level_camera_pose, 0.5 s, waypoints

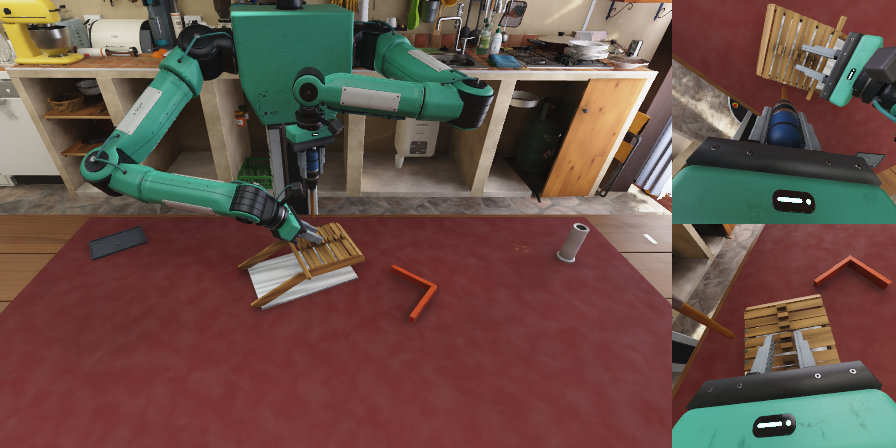R -51 580 730, 67 67 31, 42 1 -91, 30. L -59 435 813, -1 100 0, -86 -1 -52, 36. Base. Camera 700, 0 60 80, 100 -1 0
R487645432567567531542501409030 L485609453499600500414499448036 B500500500

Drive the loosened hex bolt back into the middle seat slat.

R492646434567567531542501409030 L485610453499600500414499448026
